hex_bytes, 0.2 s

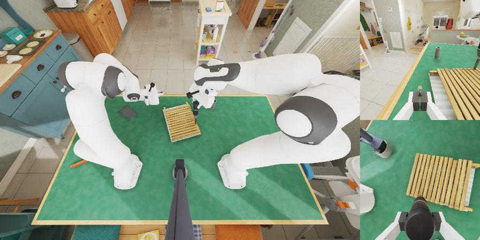R 108 636 488, -32 87 -37, -49 17 85, 36. L -152 739 680, 96 14 26, 26 0 -97, 2. Head 0 60. Camera 1656, 0 87 50, 100 0 0

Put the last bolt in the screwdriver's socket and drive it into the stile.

8028BC8008C57FE865ABB800800800800800800FFF800800
